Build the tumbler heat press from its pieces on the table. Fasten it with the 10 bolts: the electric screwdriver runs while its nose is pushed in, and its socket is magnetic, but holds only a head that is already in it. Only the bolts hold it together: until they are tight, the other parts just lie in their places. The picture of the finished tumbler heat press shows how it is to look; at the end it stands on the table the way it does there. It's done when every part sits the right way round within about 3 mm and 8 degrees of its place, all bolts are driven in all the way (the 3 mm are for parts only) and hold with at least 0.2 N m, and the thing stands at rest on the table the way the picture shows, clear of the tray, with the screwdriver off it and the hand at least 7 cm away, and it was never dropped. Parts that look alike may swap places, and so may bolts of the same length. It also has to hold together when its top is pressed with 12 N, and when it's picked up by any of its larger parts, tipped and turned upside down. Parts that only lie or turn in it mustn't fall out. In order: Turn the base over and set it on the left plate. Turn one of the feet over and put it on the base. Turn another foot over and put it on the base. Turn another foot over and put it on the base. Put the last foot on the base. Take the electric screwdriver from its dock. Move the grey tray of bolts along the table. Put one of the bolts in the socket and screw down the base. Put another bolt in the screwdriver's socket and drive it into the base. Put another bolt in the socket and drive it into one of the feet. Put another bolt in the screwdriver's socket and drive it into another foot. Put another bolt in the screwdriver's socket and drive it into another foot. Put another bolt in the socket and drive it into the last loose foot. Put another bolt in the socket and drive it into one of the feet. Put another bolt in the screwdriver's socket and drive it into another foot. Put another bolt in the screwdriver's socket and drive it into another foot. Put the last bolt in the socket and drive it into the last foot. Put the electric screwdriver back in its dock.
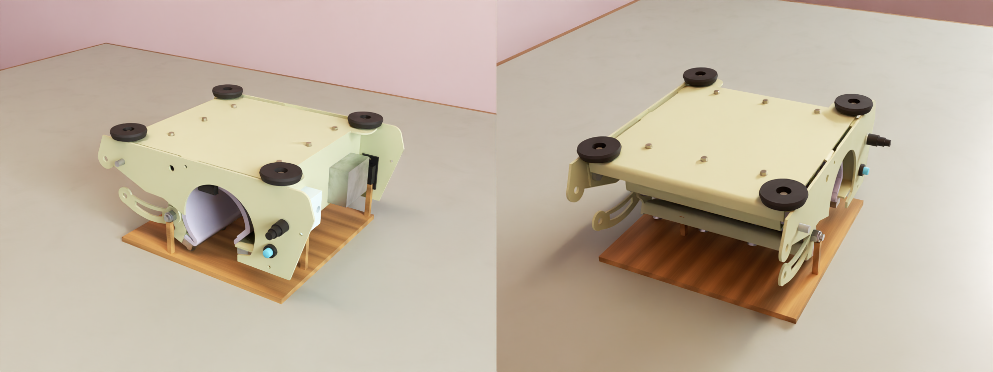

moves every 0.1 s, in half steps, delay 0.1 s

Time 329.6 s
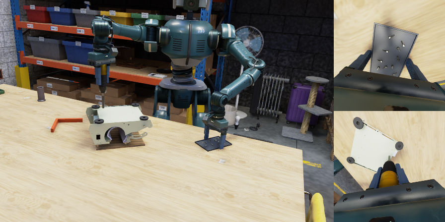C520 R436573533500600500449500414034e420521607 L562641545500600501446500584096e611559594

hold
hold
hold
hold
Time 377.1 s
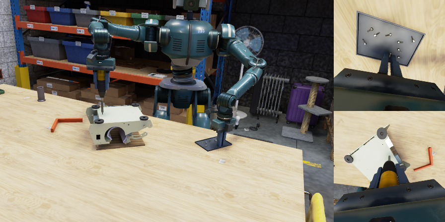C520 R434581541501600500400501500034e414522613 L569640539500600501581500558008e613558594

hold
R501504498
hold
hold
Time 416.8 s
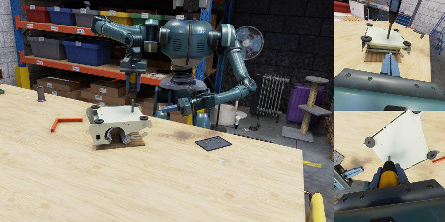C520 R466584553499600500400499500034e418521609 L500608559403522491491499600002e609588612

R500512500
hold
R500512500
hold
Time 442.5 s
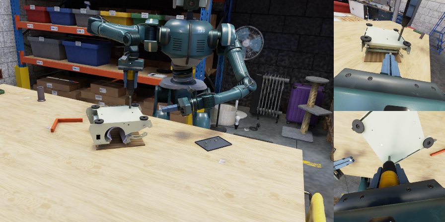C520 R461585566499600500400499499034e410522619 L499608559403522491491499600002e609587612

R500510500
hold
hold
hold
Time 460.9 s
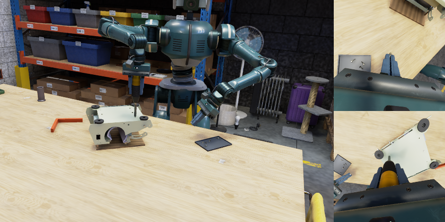C520 R471584539499600500400499500034e429522600 L534622557434575494469480593002e628561603

L406454510469516561500
L411460504472512555500
R501512498 L417466502475508546500
L428476499483504532500
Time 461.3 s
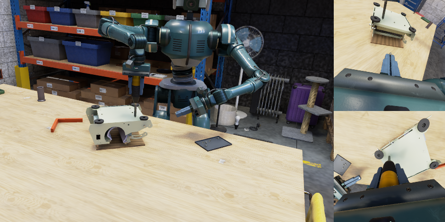C520 R471584539499600500400499500034e429522600 L512611559406534492489493599002e619582611

L437486498490502518500
R501512498 L455494498493502508500
L473498499
L488500498500500500500
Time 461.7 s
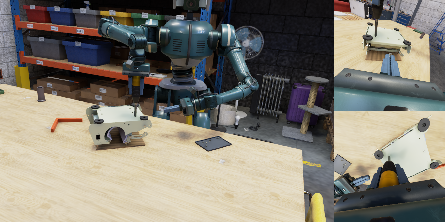C520 R471584539499600501400499499034e429522600 L501608559403522491491500600002e610587611

R500512500
L498502499
L500502500
hold
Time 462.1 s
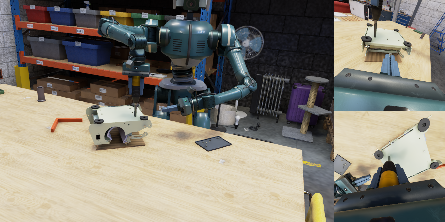C520 R471584539499600500400499499034e428522600 L499608558403522491491500600002e610587611

R501512498
hold
hold
R501514498
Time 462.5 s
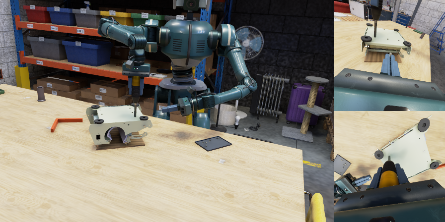C520 R471584539499600500400499500034e428522600 L499608559403522491491499600002e610587611

hold
hold
hold
hold
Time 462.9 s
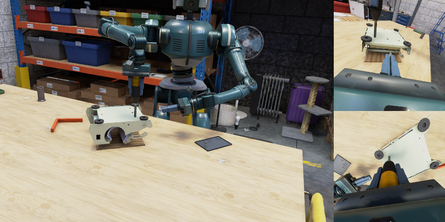C520 R471584539499600500400499500034e429522600 L500608559403522491491499600002e610587611

hold
hold
hold
hold
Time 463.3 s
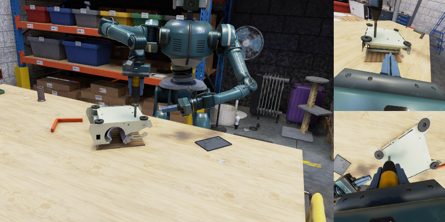C520 R471584539499600500400499500034e429522600 L500608559403522491491499600002e610587611

hold
hold
R501512498
hold
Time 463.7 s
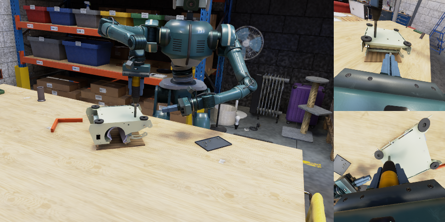C520 R471585539499600500400499500034e429522600 L500608559403522491491499600002e610587611

hold
R500512500
hold
hold
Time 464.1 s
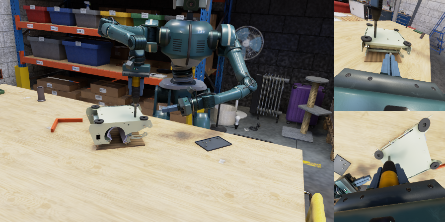C520 R471585539499600500400499499034e428522600 L500608558403522491491499600002e610587611

hold
hold
hold
hold
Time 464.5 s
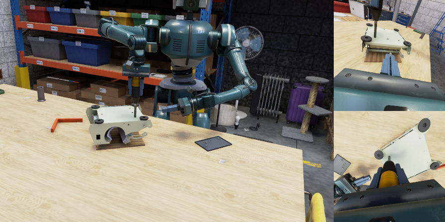C520 R471585539499600500400499499034e428522600 L500608558403522491491499600002e610587611

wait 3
R501510498
R501504498
R501494498
R500482500
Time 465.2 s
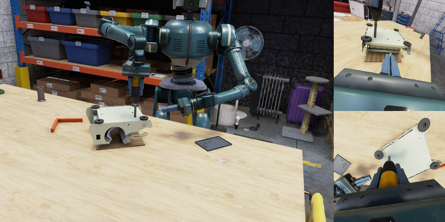C520 R471584539499600500400499499034e428522600 L500608558403522491491499600002e610587611

R507472504
R517458511
R531462526e504474502
R547472539
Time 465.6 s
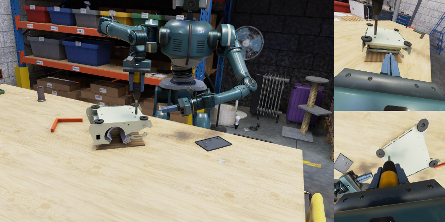C520 R472579540500600500400500499034e428520600 L499608558403522491491499600002e610587611

R560482549
R570486556
R573490558
R571492557
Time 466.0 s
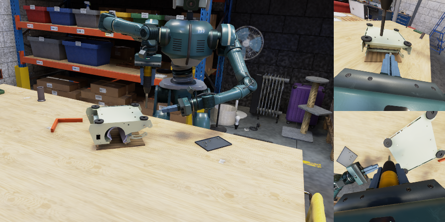C520 R484575549500600499400500499034e429516601 L499608558403522491491499600002e610587611

R562496550
R550500538
R534504525
R517504514
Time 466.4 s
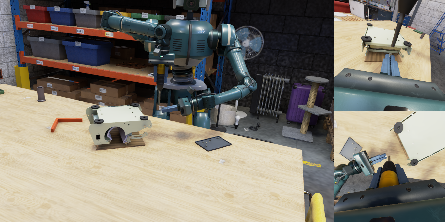C520 R498574560500600500400500499034e434514598 L499608558403522491491499600002e610587611

R506504506
hold
hold
hold
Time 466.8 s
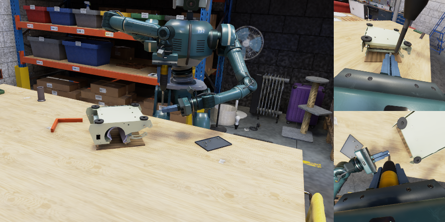C520 R499575562500600500400500499034e434514598 L499608558403522491491499600002e610587611

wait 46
R500500496
R500502491
R501506489
R501510489
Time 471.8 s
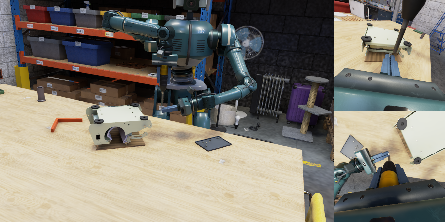C520 R499576561500600500400500499034e434515597 L499608558403522491491499600002e610587611

R500512491
R500512496
R501512498 L500496500500500504500
R503516499 L498494499499500511500
